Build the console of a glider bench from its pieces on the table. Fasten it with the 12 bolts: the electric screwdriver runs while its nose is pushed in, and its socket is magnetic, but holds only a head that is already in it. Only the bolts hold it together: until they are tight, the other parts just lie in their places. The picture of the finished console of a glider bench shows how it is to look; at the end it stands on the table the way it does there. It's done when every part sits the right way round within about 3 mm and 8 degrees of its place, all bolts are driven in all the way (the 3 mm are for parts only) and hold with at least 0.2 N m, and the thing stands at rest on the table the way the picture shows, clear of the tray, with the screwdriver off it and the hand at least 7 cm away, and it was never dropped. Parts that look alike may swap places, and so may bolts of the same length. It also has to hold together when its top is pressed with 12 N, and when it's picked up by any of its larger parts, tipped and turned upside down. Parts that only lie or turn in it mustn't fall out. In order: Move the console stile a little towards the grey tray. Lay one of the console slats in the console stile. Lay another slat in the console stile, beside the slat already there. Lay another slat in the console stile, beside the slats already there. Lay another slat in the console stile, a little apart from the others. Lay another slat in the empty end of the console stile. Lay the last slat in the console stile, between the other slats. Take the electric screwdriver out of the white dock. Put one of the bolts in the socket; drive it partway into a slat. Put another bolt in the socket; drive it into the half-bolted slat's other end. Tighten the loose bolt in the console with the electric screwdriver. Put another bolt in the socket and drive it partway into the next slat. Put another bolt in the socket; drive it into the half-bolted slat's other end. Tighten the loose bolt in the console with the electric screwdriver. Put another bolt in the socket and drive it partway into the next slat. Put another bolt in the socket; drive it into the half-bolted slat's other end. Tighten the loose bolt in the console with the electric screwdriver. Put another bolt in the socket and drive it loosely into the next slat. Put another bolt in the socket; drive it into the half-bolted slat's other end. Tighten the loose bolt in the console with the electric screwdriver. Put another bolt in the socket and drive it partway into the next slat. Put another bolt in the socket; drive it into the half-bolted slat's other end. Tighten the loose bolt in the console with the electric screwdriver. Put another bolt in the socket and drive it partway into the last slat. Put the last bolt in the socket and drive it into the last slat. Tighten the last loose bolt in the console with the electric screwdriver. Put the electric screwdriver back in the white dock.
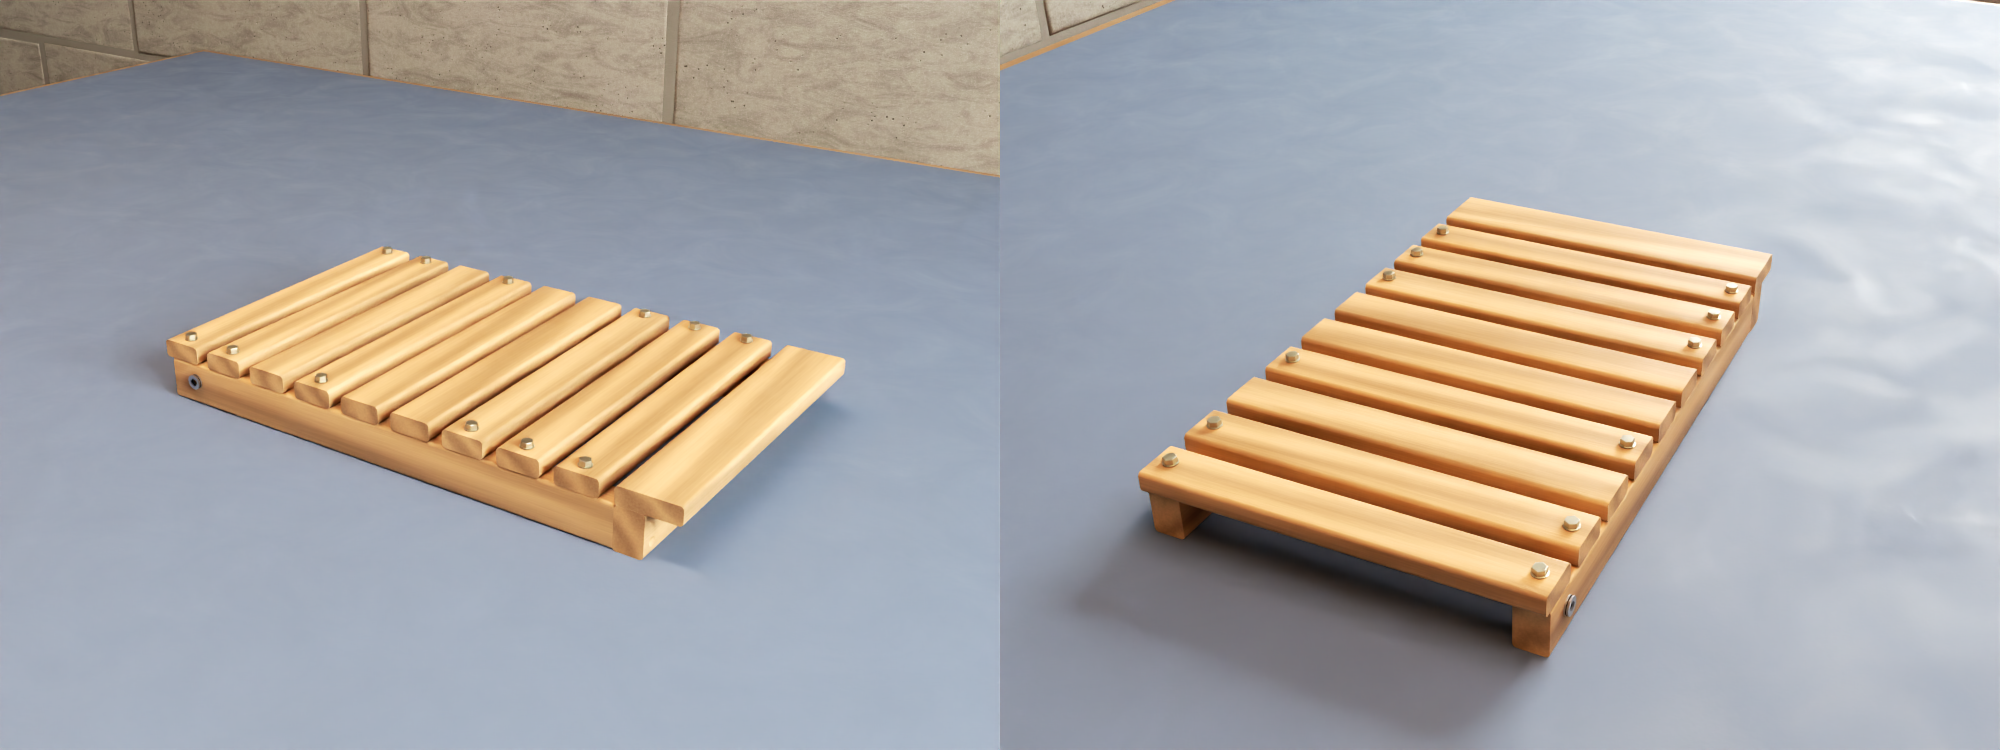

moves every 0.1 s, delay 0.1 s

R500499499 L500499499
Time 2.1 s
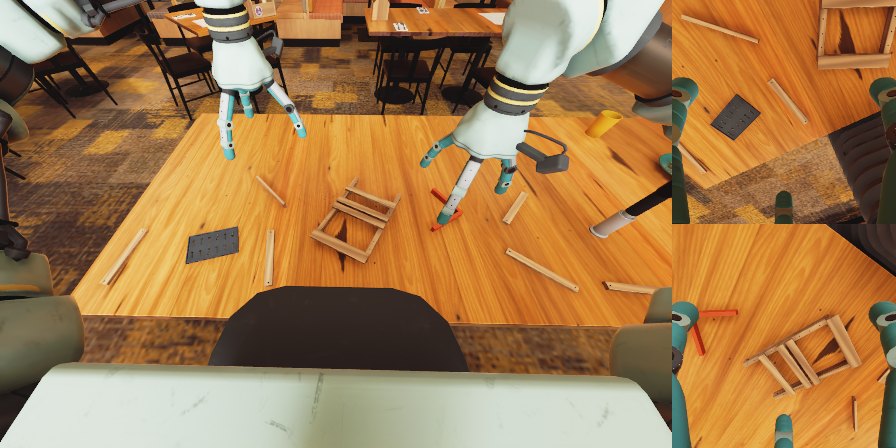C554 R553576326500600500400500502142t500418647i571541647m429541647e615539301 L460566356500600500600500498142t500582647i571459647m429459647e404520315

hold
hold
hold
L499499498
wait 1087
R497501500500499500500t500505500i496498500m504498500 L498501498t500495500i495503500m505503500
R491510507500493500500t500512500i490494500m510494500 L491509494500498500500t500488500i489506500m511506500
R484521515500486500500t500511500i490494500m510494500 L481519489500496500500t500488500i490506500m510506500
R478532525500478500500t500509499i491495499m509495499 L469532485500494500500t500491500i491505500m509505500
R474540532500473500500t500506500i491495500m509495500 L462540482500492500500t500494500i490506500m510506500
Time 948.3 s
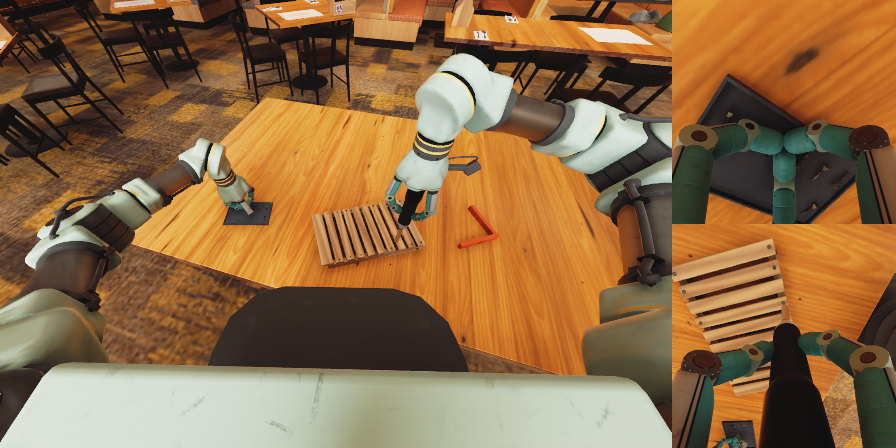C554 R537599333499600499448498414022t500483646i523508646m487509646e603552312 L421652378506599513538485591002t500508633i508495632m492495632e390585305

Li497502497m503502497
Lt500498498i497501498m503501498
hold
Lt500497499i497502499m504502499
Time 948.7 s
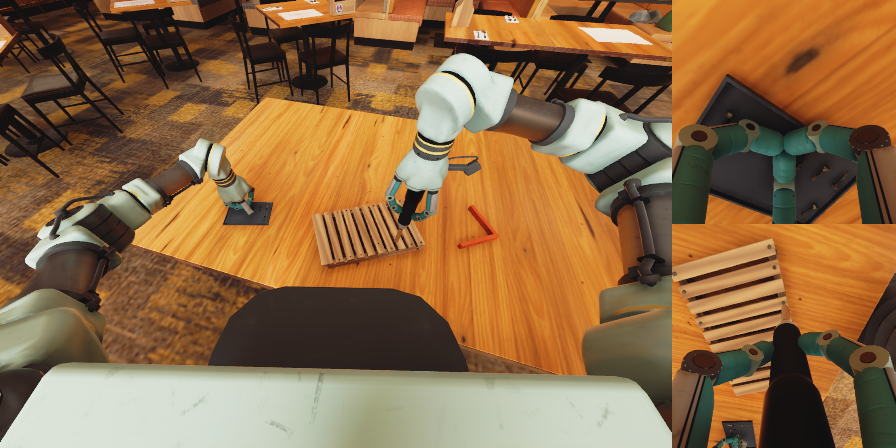C554 R537599333499600499448498414022t500483646i523508646m487509646e603552312 L421652378506599513538485591001t500508631i508496630m492496630e390585305

L501500498t500496498i496502498m504502498
L501492498i495502498m505503498
L501483498m505503497
L500476498i495503497
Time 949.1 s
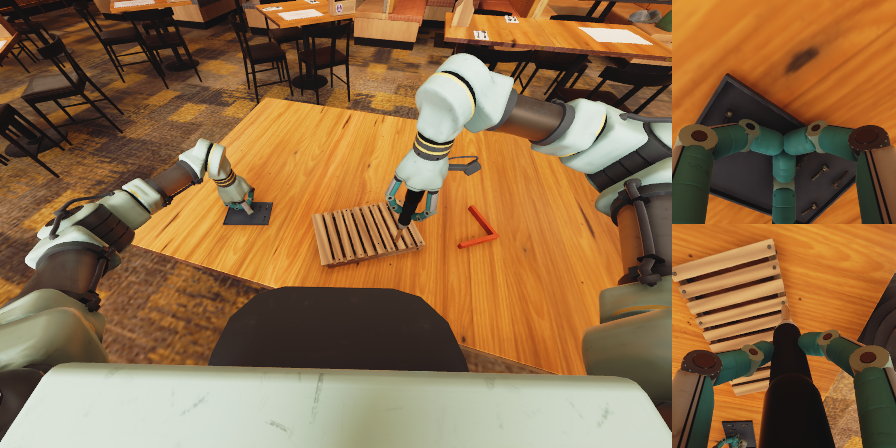C555 R537599333499600498448498414022t500483646i523508646m487509646e603552312 L421650377506599513539486591001t500508632i508496631m492496631e389584305

L500476498
L500483498i495503496
hold
hold
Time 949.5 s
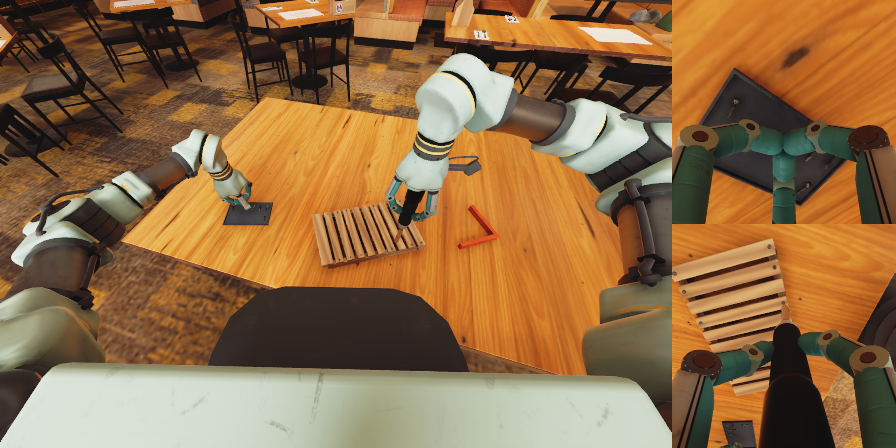C554 R537598333499600499448498414022t500483646i523508646m487509646e603552312 L421644377506599513538485591001t500508632i508496631m492496631e388581305

hold
hold
hold
Lm505503496
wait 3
Li494503496
hold
hold
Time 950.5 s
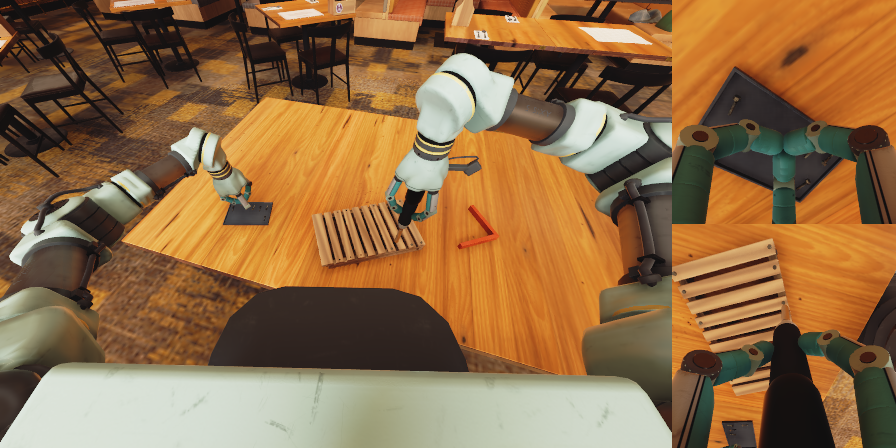C555 R537599333499600499448498414022t500483646i523508646m487509646e603552312 L421644377506599513538486591001t500508632i508496631m492496631e388581305

hold
Lt500497499
hold
L502498495
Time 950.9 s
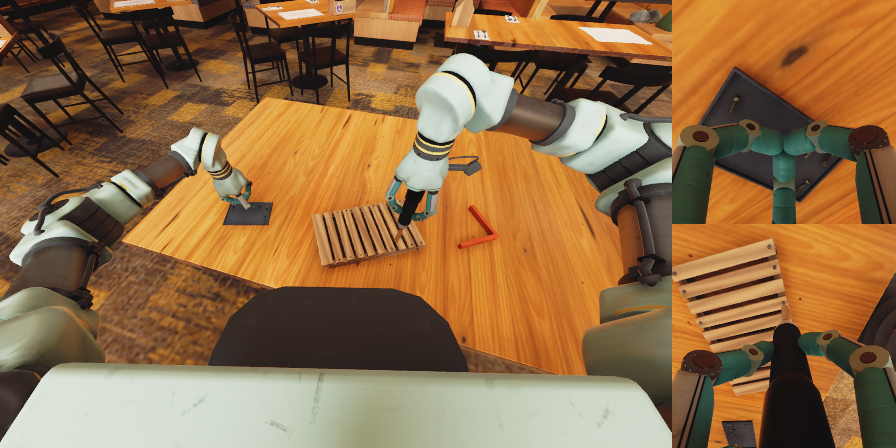C555 R537599333499600499448498414022t500483646i523508646m487509646e603552312 L421644377506599513538485591001t500508632i508496631m492496631e388581305

L509498486498499501500t500497498
L518498474497499502500
Ri471487483 L528499464496499502500
L534500457495499502500
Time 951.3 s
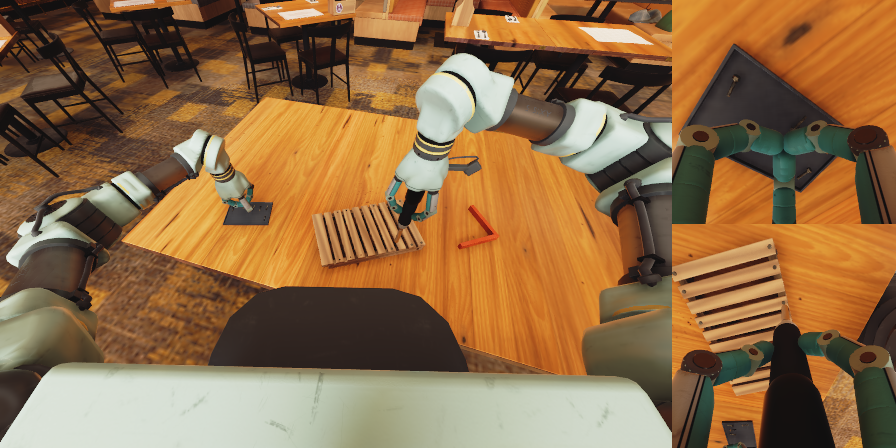C555 R537599333499600498448498414022t500483646i523509646m487509646e603552312 L427644369504599510538489592001t500508632i508496631m492496631e386581304

L538501451494499502500
L540502448494499503500
L538502447494499503500
Ri471486483 L534504449494499502500i494503495
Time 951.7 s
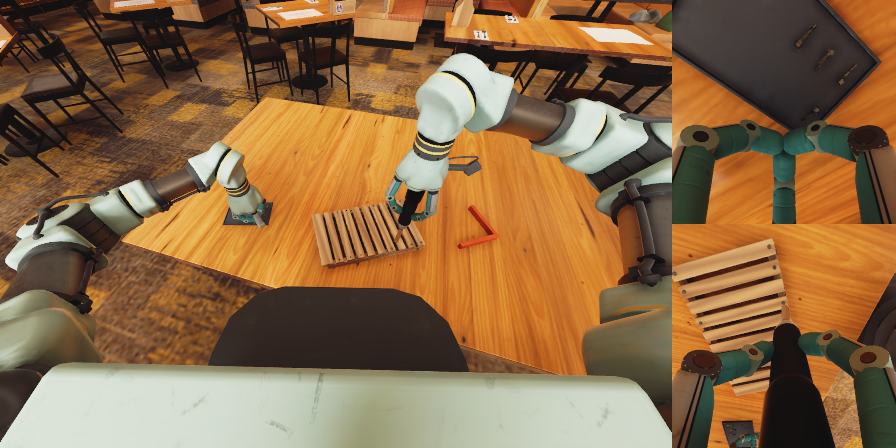C555 R537599333499600498448498414022t500483646i523509646m487509646e603552312 L440645352501600504537496593001t500508632i508496631m492496631e386583303

L525509459495499501500
L517514471
L510517484498500501500
L505515492t500498499i496502497m504502497
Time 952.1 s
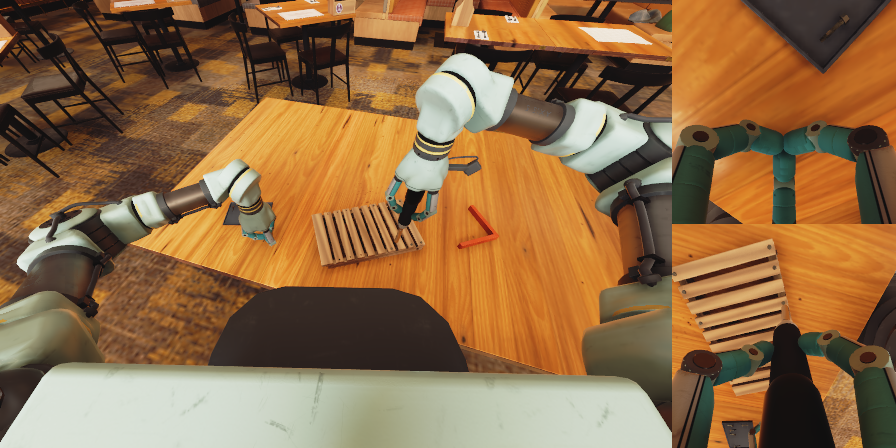C554 R537599333499600499448498414022t500483646i523509646m487509646e603552312 L446650343500600500536500593001t500508632i508496631m492496631e388587303

L502510496t500499500i499500500m501501500
Lt500501500i501499500m499499500
Lt500503500i502499500m498499500
L500499499t500504500i503498500m496498500
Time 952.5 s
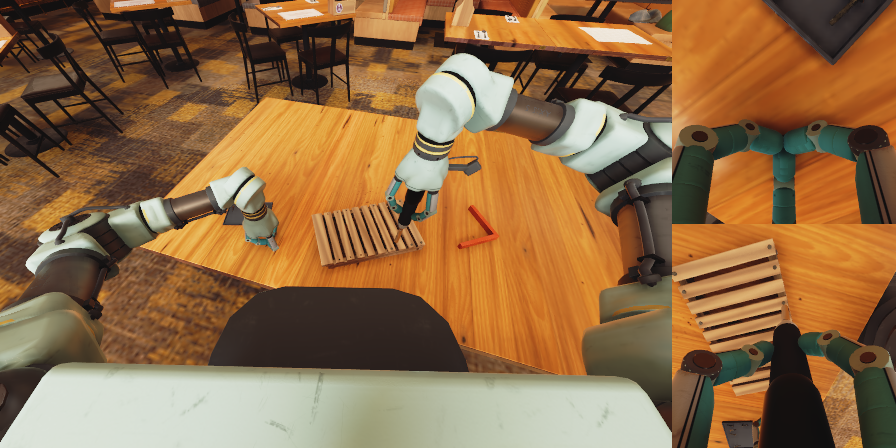C554 R537599333499600499448498414022t500483646i523509646m487509646e603552312 L446652342499600500536500593004t500510632i509495631m491495631e388588303

Lt500504500i504498500m496498500
Li502499500m498499500
Rm525488483 Lt500502500
hold
hold
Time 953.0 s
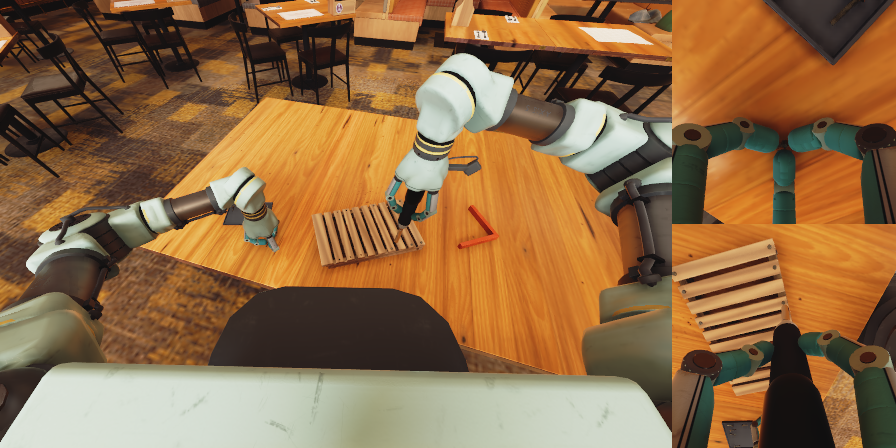C554 R537599333499600499448498414022t500483646i523509646m487509646e603552312 L446652342499600500536500593011t500513632i511493631m488494631e388588303

L500496499
L499489499500503500500
L499483498500511500500t500501500
L498482496500527500500i501500501m499499501e495487503
L498485494500542500500i501499501
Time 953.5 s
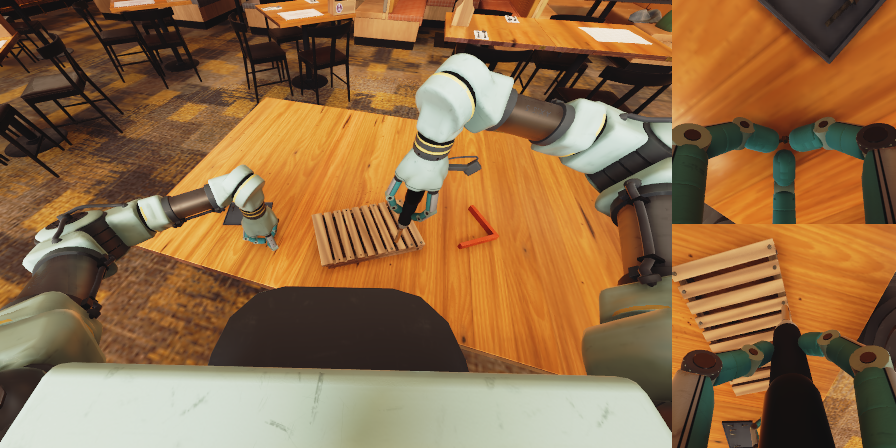C555 R537599333499600499448498414022t500483646i523509646m487509646e603552312 L445648342499600500547500588011t500514632i512493632m488493632e387585303

L497488493500552500500t500501500
L497489492500556500500
L497490492500557500500i501500500
L498491492500552500500
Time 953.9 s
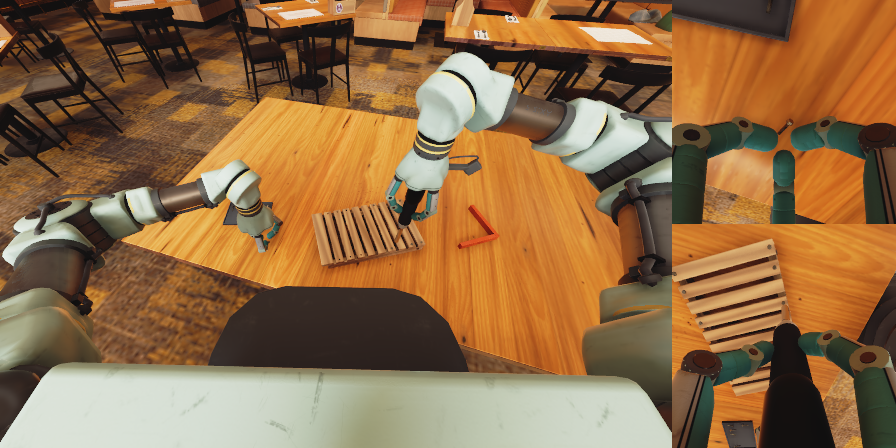C554 R537598333499600498448498414022t500483646i523509646m487509646e603552312 L445645340499600500585500552013t500515632i512493632m488493632e385578304

L498493495500535500500
hold
hold
hold
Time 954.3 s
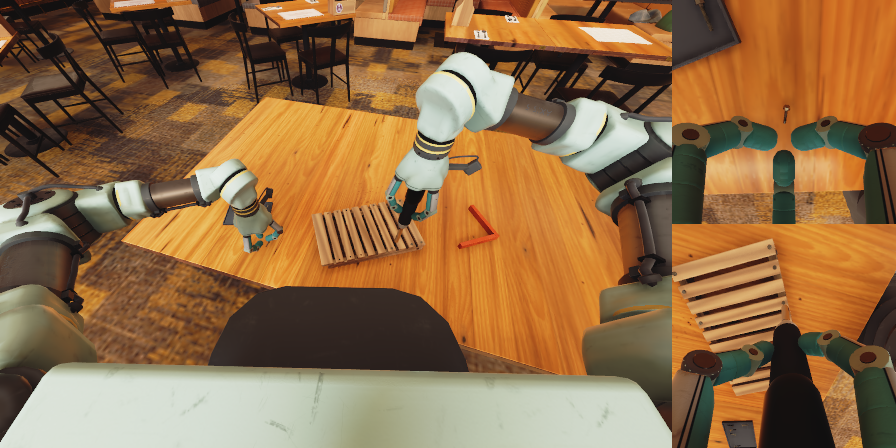C554 R537598333499600499448498414022t500483646i523509646m487509646e603552312 L444643339499600501599500515013t500515632i513493632m488493632e384575304

hold
L500499499500500500500
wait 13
L501502498500502500500
L501511498499507499500
L501519497499509499500
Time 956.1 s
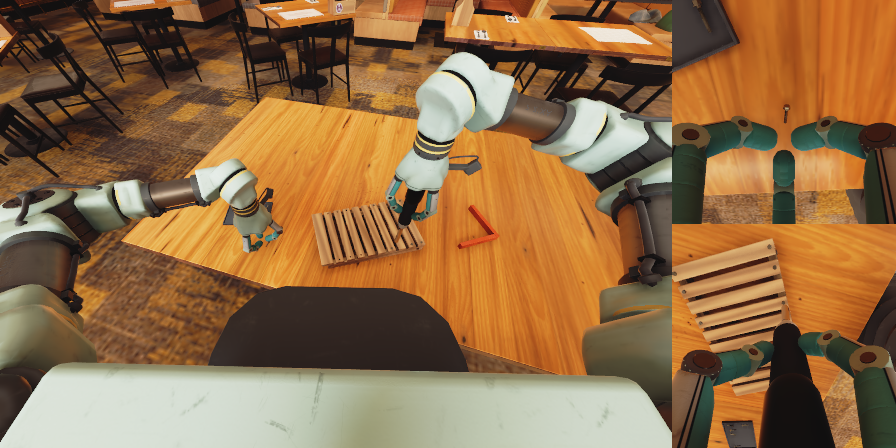C554 R537598333499600499448498414022t500483646i523509646m487509646e603552312 L444645339500600500599500513013t500515632i513493632m488493632e384576304

L500520497499508499500
L500516497
L500512498
L500508499
